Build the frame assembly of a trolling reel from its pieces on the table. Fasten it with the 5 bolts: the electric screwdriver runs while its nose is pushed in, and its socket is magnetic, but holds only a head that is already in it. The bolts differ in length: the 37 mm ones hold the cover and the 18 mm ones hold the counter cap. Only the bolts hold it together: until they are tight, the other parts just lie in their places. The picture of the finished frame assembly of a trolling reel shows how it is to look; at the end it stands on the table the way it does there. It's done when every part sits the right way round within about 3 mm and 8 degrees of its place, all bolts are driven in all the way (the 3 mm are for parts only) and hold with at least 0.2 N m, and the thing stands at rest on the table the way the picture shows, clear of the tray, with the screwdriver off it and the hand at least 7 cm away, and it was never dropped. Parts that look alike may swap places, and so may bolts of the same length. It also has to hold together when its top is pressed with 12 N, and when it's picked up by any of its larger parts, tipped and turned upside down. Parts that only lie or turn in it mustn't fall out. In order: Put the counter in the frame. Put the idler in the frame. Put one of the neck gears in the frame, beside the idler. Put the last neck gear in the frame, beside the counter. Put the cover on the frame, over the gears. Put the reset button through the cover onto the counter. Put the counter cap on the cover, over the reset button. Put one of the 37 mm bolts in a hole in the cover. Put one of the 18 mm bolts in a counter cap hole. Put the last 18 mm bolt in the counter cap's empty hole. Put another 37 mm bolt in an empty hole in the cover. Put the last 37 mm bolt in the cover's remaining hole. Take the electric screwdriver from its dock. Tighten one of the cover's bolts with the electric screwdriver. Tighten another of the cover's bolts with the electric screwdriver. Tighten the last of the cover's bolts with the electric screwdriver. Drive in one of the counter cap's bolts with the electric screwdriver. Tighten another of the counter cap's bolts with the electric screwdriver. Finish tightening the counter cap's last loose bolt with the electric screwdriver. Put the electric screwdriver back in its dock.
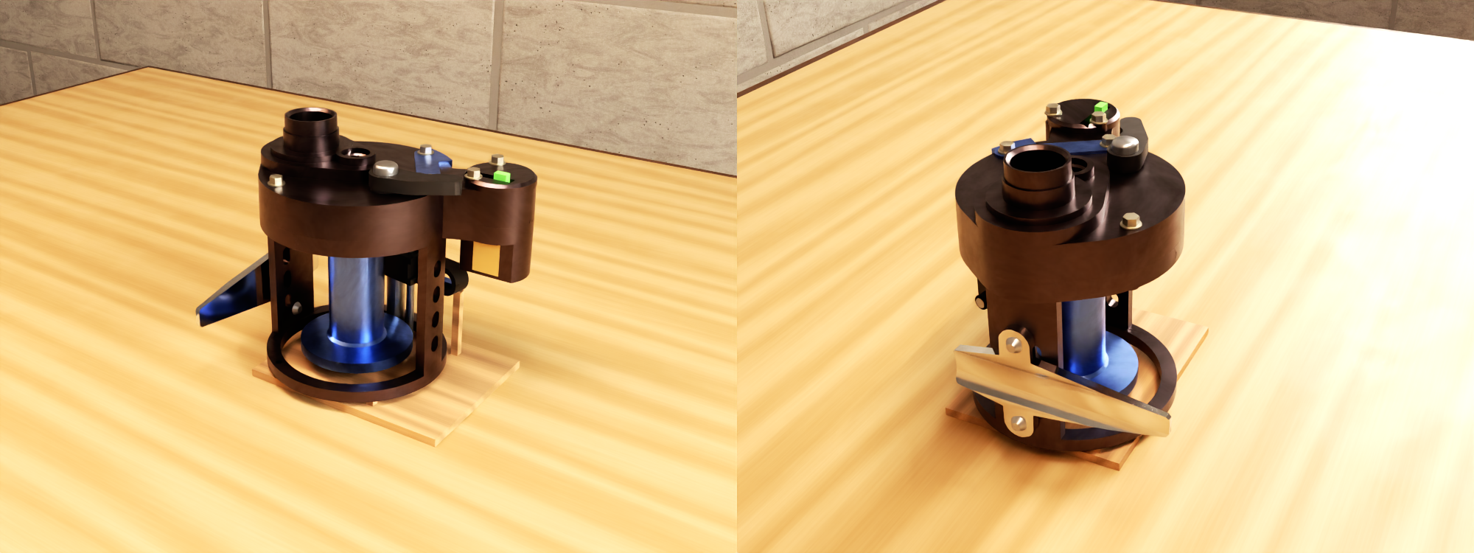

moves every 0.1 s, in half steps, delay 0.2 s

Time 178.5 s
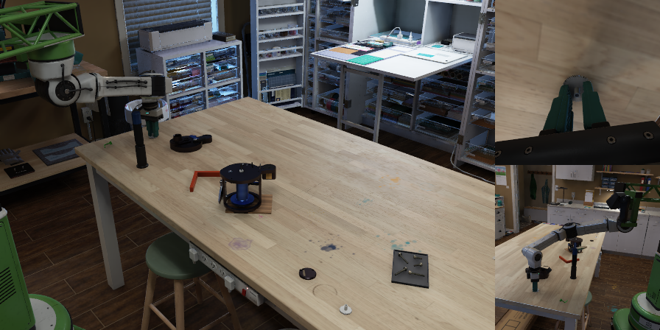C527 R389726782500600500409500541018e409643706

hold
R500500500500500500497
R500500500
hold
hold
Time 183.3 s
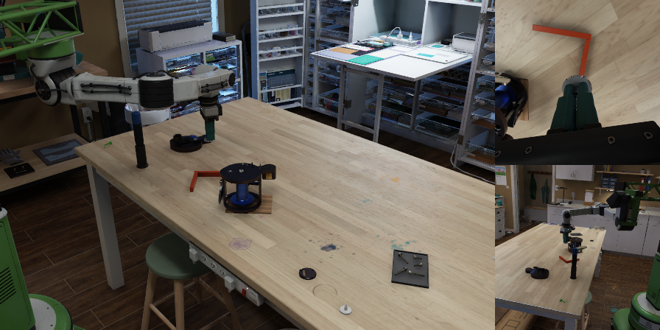C527 R464685675500600500474500597007e432615601

R558482411498520501500
R562486409500522500500
R564490410499522498500
R561494412499520498500
R555498422500518500500
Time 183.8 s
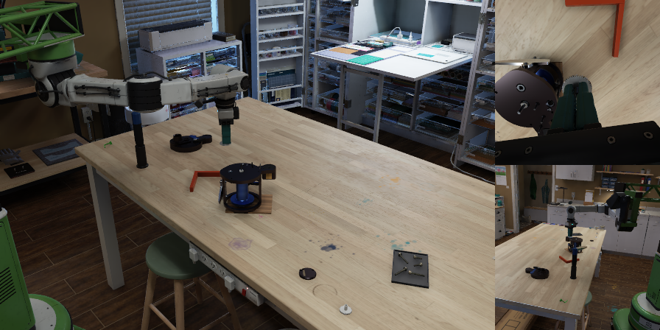C527 R480680652500600501493499600007e427613591

R545504436500516500500
R533508452500512500500
R521510468499508498500
R513508479
R507504492
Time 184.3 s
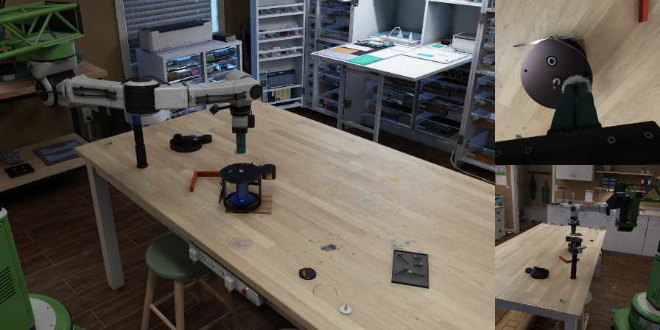C527 R492680635499600501506499600007e425615588

hold
hold
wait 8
R499502498
R499506498
R499514498
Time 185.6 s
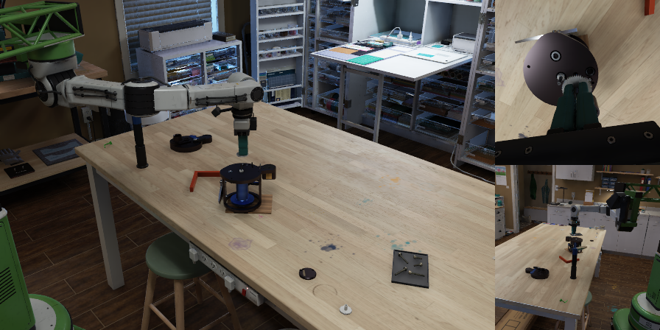C527 R493681634500600500507500600007e425615587

R497524499
R497530499
R497526499
R499518498
hold
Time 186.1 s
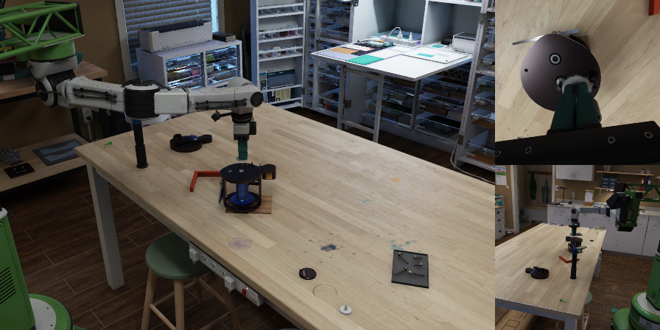C527 R493686633500600500507500600007e425618587

R500502500
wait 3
R500500500
R500502500
R499506498
R499508498
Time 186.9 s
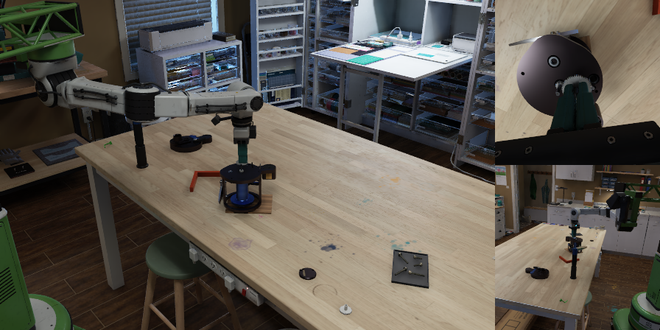C527 R493688633500600500507500600007e425619587

R499508498
R502508499
R502508499498500501500
R500508500
R498508501
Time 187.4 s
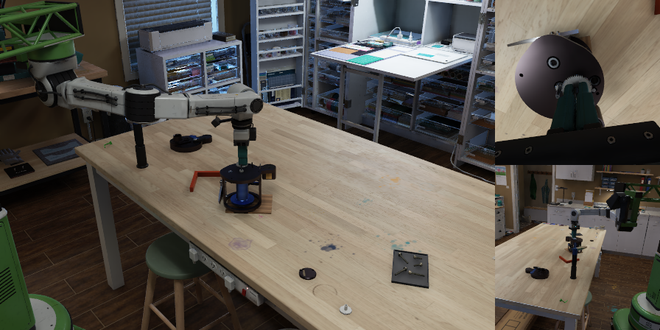C527 R493690633500600500507500600007e425620587

R498508501
R500506500
R500504500
R500502500
R498504501500498500500
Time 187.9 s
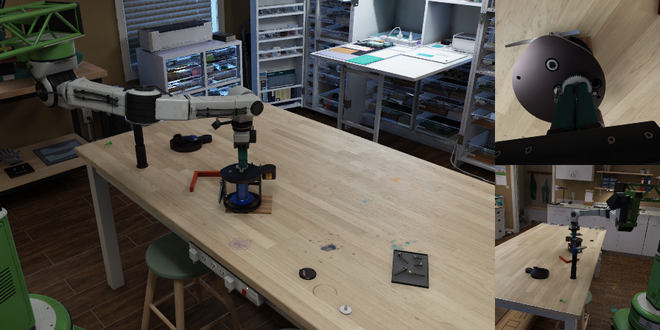C527 R493692633500600500507500600007e425621588

R500504500500496500500
R501504502500494500500
hold
R500504500502500499500
R500500500502504499500
R500500500500506500500
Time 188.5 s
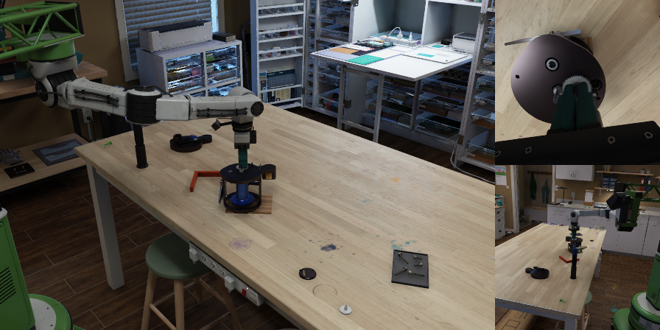C527 R493693633500600499504501600007e425622588

R500500500500506500500
R500500500500506500500
hold
R500502500500500500500
R500502500500496500500
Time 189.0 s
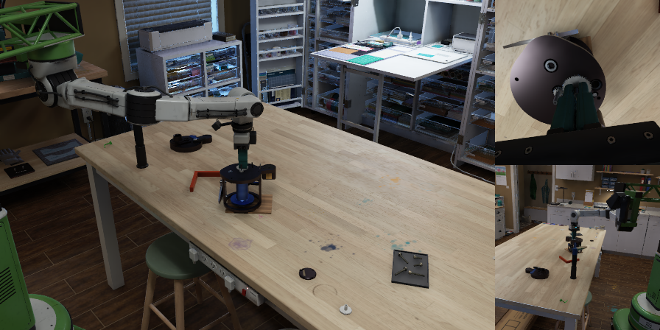C527 R493693633500600500509500600007e425622588

hold
R501502497500498500500
hold
hold
hold
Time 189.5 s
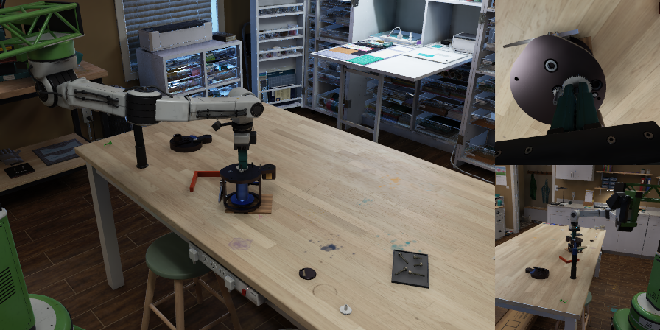C527 R493693633500600500507500600007e425622588

hold
hold
R500502500500500500509
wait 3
R500500500
R500496500
R500492500
R500482500
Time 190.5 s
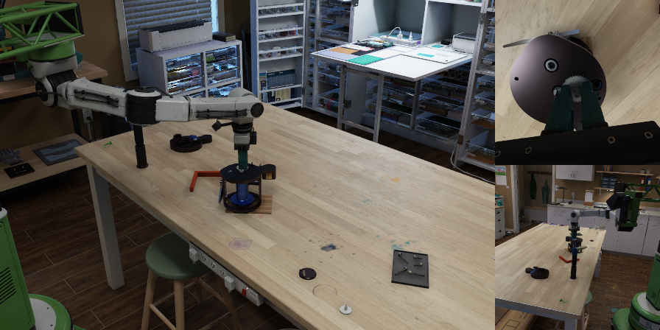C527 R493693633500600500507500600016e425622588

R499470498
R497458499
R498450501
R501452502
R502460499
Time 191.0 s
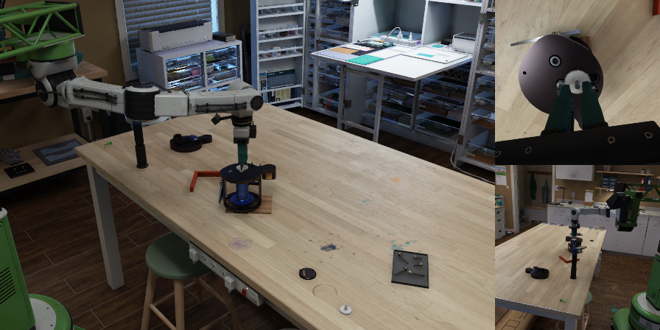C527 R492686633500600500507500600016e425619587

R500478500
R500492500
hold
R500500500
hold
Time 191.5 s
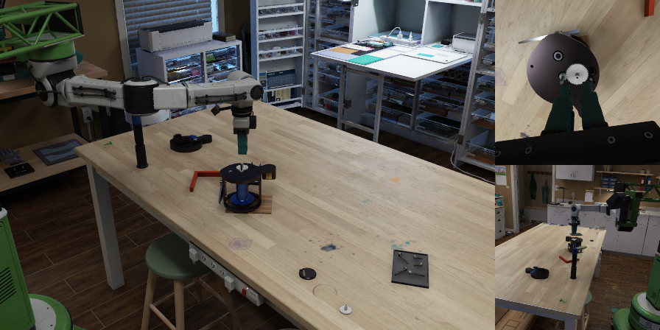C527 R493680633500600500507500600016e424614587

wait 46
R500496500
R499486498
R499472498
R500460500
R501454502
R498468501
R498488501
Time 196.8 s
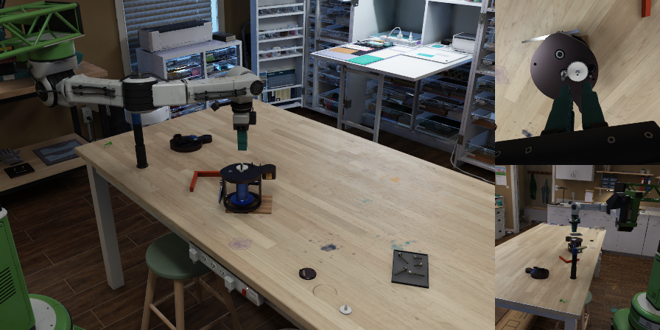C527 R493675633500600500507500600016e424612587

hold
hold
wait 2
B500499500
B499496499
B498492497
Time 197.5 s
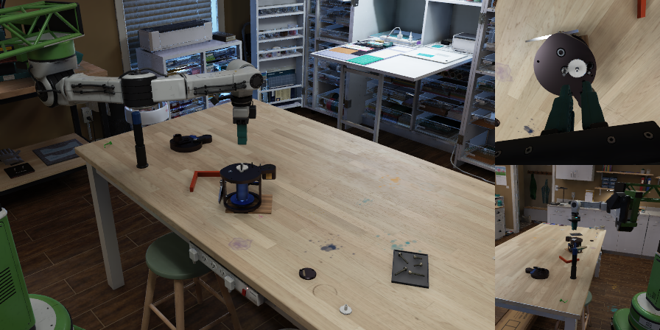C527 R493671633500600500507500600016e424610587

B497488496
B496484495
B495480494
B494477492
B493473491
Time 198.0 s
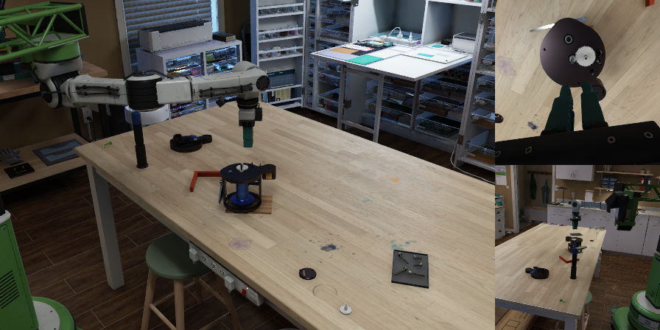C527 R499671626500600500509500600016e428610583

B493469490
B492466489
B491464488
B490461488
B489458487
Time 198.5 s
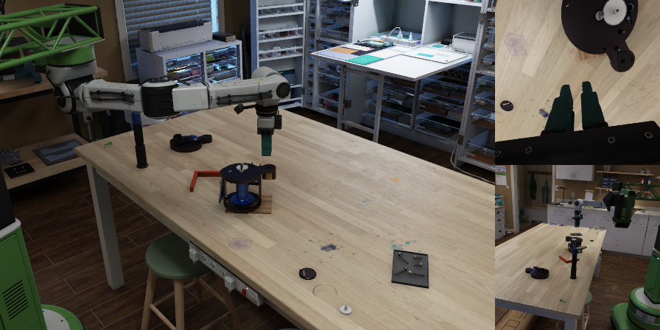C527 R513671608500600500512500599016e441610568

B489456486
B489454485
B488453484
B487452484
B487451484
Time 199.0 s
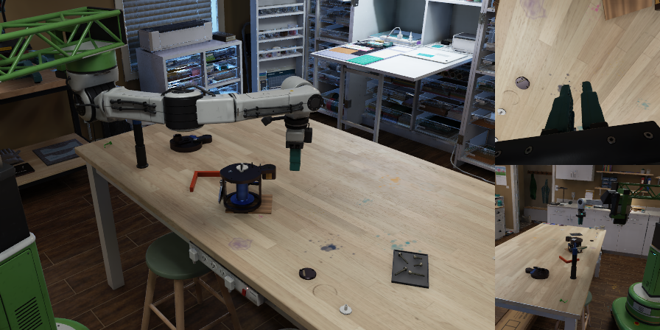C527 R534671581500600500518500598016e459610545

B488450484
B488450484
B487450484
B487450484
B488451484
